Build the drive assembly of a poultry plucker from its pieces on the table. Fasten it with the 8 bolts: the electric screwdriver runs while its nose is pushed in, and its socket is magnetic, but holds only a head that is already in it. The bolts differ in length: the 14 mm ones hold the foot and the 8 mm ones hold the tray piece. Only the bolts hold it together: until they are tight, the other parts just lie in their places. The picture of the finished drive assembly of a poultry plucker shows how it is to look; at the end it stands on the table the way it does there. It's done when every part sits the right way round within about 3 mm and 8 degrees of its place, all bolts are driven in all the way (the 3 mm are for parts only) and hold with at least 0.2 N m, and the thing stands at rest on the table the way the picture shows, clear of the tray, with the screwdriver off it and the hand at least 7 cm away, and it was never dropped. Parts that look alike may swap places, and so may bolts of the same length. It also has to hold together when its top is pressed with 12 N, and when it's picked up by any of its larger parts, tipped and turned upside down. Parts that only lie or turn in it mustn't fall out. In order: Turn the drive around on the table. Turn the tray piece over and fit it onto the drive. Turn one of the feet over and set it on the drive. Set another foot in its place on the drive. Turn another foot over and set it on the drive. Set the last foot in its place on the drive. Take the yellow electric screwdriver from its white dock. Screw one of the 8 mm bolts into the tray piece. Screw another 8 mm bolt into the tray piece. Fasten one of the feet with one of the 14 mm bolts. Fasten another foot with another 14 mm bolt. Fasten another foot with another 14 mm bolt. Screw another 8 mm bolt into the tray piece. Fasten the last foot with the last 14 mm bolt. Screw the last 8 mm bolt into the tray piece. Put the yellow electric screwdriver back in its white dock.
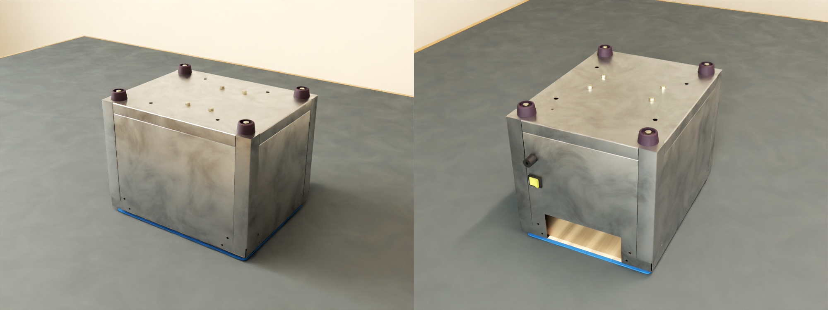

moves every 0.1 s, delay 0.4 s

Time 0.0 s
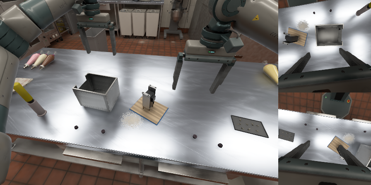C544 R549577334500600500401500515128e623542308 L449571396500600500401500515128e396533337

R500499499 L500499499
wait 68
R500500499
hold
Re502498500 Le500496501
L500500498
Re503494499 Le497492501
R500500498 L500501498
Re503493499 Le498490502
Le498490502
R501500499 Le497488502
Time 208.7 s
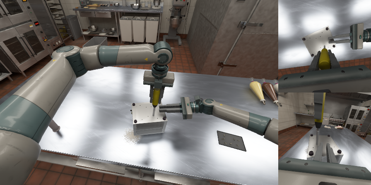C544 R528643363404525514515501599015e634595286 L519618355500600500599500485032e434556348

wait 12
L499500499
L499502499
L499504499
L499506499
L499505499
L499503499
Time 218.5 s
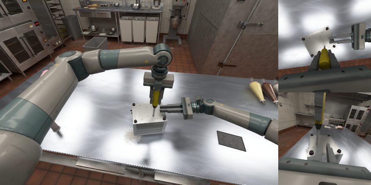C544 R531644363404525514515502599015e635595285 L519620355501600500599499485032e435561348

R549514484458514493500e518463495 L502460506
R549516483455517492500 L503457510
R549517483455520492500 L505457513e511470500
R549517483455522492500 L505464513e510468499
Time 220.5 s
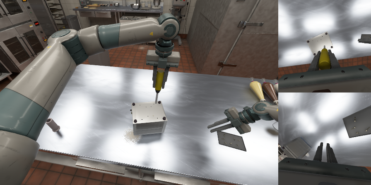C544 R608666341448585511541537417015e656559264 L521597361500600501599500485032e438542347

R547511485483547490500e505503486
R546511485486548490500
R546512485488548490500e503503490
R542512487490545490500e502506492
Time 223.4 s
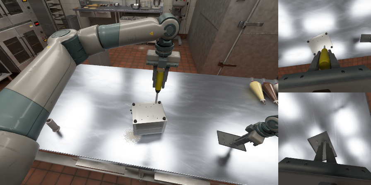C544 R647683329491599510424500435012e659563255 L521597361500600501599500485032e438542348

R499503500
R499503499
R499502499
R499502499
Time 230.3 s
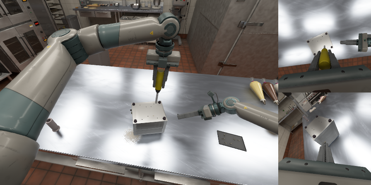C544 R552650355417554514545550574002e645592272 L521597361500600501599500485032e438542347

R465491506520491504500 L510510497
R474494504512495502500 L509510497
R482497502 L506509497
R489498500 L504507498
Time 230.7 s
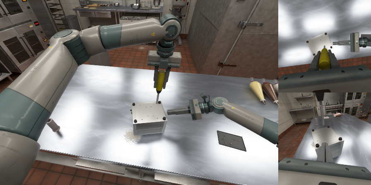C544 R536644359409539515522514597002e637603276 L524599361500600500599500485032e441544348

R494498499501500500500 L501504499
L500502499
hold
hold
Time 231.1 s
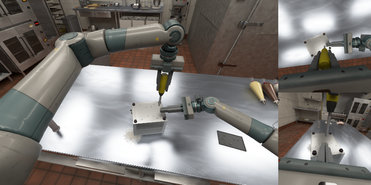C544 R528643360407534514515501599002e633606278 L527603361500600501599500485032e443545348

hold
hold
hold
hold
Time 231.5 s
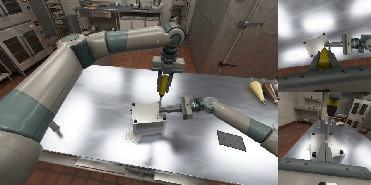C544 R527643360407534514515500599002e633606278 L527604361500600501599500485032e444546348

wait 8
L498499499
L498501498
L498504498
L498505498
L498505498
L498503499
L499502499499502499500
L499501499499509499500
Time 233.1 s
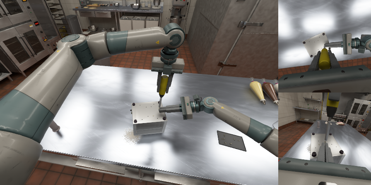C544 R527643360407534514515500599002e633606279 L527605361500600501599500485032e443547348

L499501499500515500500
L498501499500520500500
L498500499500522500500
L498499498500523500500
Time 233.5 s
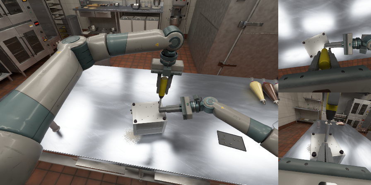C544 R527643360407534514515500599002e633606279 L527607361501600500599500484032e443548348

L498500497500524500500
L500500497500524500500
L500499498500524500500
L500499499500523500500
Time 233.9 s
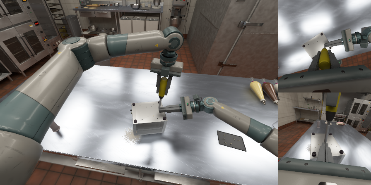C544 R527643360407534514515500599001e633606279 L527607361500600500593500463032e443549348

L499500500500519499500
L499500500500505499500
L498499499500489499500
L498499499500471499500
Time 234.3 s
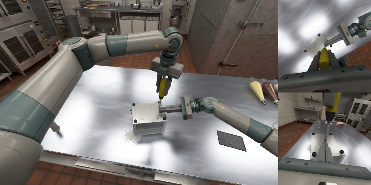C544 R527643360407534514515500599002e633606278 L527607360500600500580500440032e444549348

L499499499500458500500
L499500499500451500500
L499500499500448500500
L499499499501448500500
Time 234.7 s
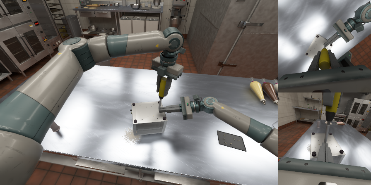C544 R528643360407534514515500599002e633606279 L527608361500600500578500437032e443549348

L499499499501448500500
L499499499501447500500
R499498499 L499500499500452500500
L499500499500467500500
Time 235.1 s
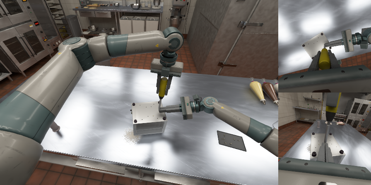C544 R527643360407534514515500599001e633606279 L527608361500600500599500486032e443549348

hold
hold
hold
hold
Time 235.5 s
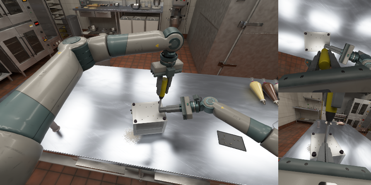C544 R527643360407534514515500599001e633606279 L527608360500600500591500541032e443548348

hold
L499499499501502499500
L499499499500512499500
L498498499500524499500
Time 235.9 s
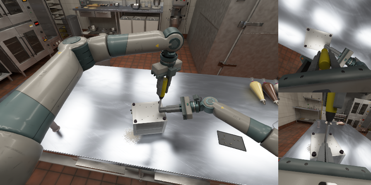C544 R527643360407534514515500599002e633606279 L527608360500600500587500549032e443548348

L498498498500533500500
L499498498501537500500
L499498498500538500500
L499498499500537500500
L499498499500527500500
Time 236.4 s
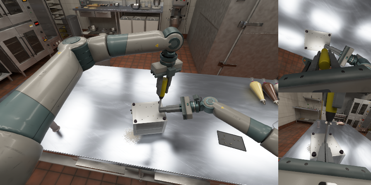C544 R527643360407534514515500599001e633606279 L527608360500600500595500530032e443548348

hold
hold
hold
hold
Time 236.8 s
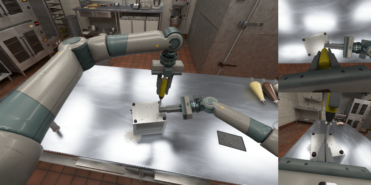C544 R527643360407534514515500599001e633606279 L527608360500600500600500491032e443549348

hold
hold
R499499499500500500514
R499499499500500500507
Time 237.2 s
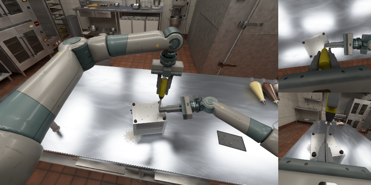C544 R527643360407534514515500599001e633606279 L527608360500600500599500486032e443549348

hold
hold
hold
L498499499
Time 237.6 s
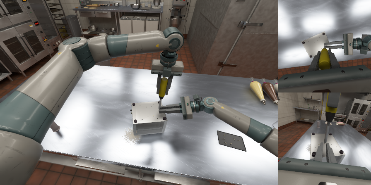C544 R527643360407534514515500599007e633606278 L527608360500600500599500486032e443549348

hold
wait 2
L497497499
R499499499500500500505 L495497500
L490496501
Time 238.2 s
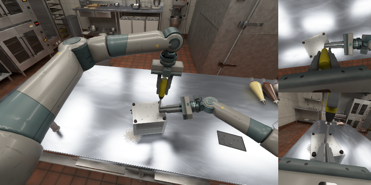C544 R528643360407534514515500599007e633606278 L527608361500600500599500486032e443549348

L485497504
L478499509
R498499499500500500503 L472502515
L467505520
L466508522
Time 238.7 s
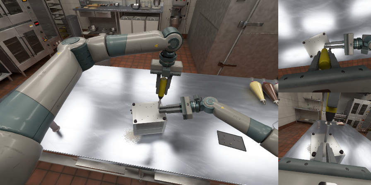C544 R527643360407533514515501599012e633606279 L525607361500600500599500486032e441549348

R499499499 L469509520
L475510516
L483510511
L490509505
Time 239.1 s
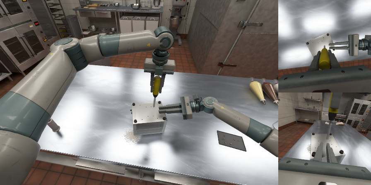C544 R527643360407533514515501599015e633606279 L517609366500600500599500486032e433550348

L495507502
L498504500
L499502499
L499501499
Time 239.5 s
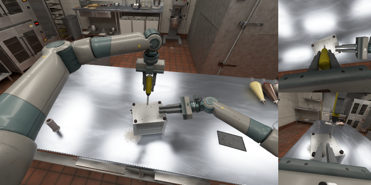C544 R528643360407533514515501599015e633606278 L510613371500600500599500486032e428552347

hold
hold
hold
hold
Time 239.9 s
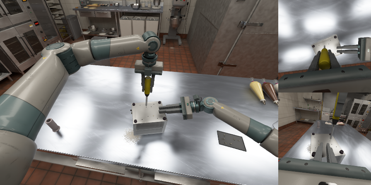C544 R528643360407533514515501599015e633606278 L509615372500600500599500486032e428553347

hold
hold
hold
hold
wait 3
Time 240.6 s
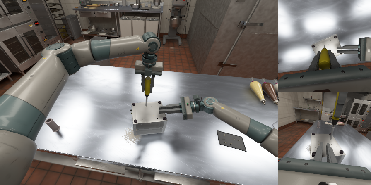C544 R528643360407533514515501599015e633606278 L509615372500600500599500486032e428553347

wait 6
L500499498
L500499497
L500501497
L499501498
L499501499
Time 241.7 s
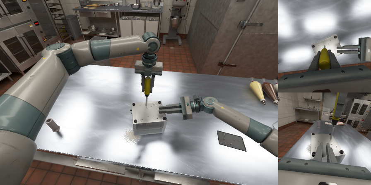C544 R528643360407533514515501599015e633606278 L509615372500600500599500486032e428553347

L499501499
hold
L499501499
hold
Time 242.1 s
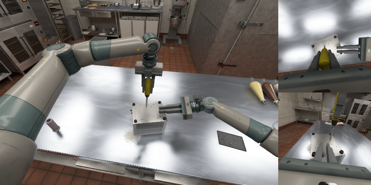C544 R528643360407533514515501599015e633606278 L509616371500600500599500486032e428554347

L499501499
L499501499
L499502499
L499502499
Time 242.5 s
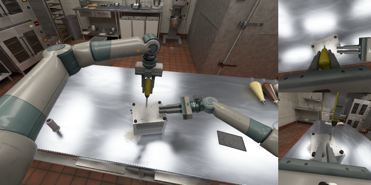C544 R528643360407533514515501599015e633606278 L509617372500600500599500486032e428554347

L499502498
L499498499
hold
L499498499
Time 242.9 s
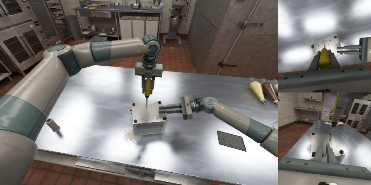C544 R528643360407533514515501599015e633606279 L509618372500600500599500486032e428555347

hold
hold
hold
hold
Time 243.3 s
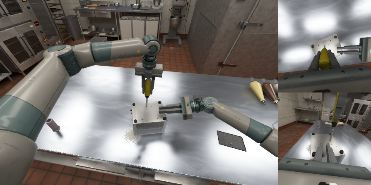C544 R528643360407533514515501599015e633606279 L509617372500600500599500486032e428555347

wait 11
L499500499
L499502499
L499505499500500499500
L499506499
L499505499
hold
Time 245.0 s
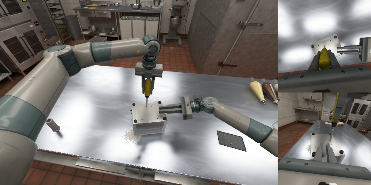C544 R528643360407533514515501599015e633606279 L509618372500600500599500486032e428555347

hold
hold
hold
L499504499
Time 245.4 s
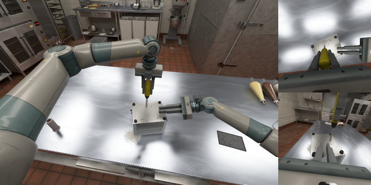C544 R528643361407533514515501599015e633606279 L509618372500600500599500486032e428555348

hold
hold
hold
hold
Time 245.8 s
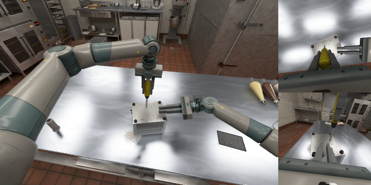C544 R528643361407533514515501599015e633606279 L509618372500600500599500486032e428556348

L500504499
hold
hold
hold
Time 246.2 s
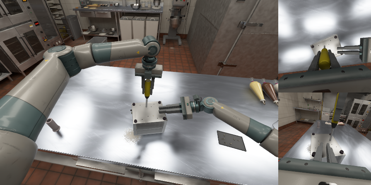C544 R528643361407533514515501599015e633606279 L509619372500600500599500486032e428556348

L499504498
hold
hold
hold
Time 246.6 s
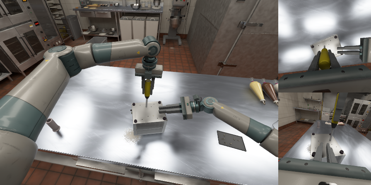C544 R528643361407533514515501599015e633606279 L509619372500600500599500486032e428556348

L499504499
hold
hold
hold
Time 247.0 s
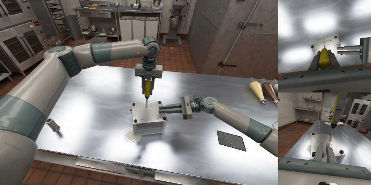C544 R528643361407533514515501599015e633606279 L509619372500600500599500486032e428556348

L500504499
hold
hold
hold
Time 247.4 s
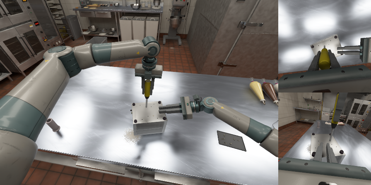C544 R528643361407533514515501599015e633606279 L509619372500600500599500487032e428556348

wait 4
Le501517499
hold
hold
L499504499
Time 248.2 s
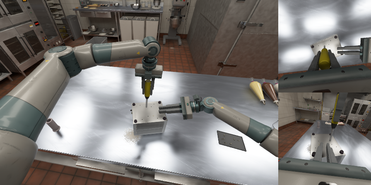C544 R528643361407533514515501599015e633606279 L509619372500600500599500486032e428556348

hold
L499502499
L499499499
L499497499
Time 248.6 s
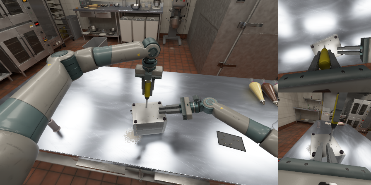C544 R528644361407533514515501599015e633607279 L509620372500600500599500486032e428560348

L500497499
L500500498
L500503498
L500505498
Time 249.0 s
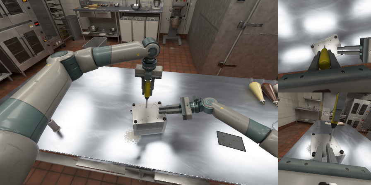C544 R528644361407533514515501599015e633607279 L509620372500600500599500486032e428560347

L499506498
hold
hold
L500504499
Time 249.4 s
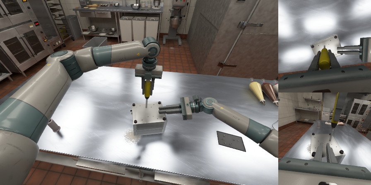C544 R528644361407533514515501599015e633607279 L509620372500600500599500486032e428560347

hold
hold
hold
hold
